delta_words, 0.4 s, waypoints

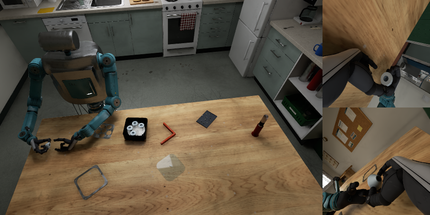R -768 1072 638, 99 5 13, 13 0 -99, 21, tips 16 22 107, 17 72 107, 6 45 63. L -729 1077 644, -97 -22 -12, 16 -90 40, 37, tips 15 -11 125, 15 -83 125, 6 -43 74. Base. Camera 1902, -2 75 67, 100 3 0

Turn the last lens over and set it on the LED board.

R close 15t501509497i501492498m500500500 L left 39 up 8 near 6 tipright 2 open 1t500500500i500499500m500499500 B500500500
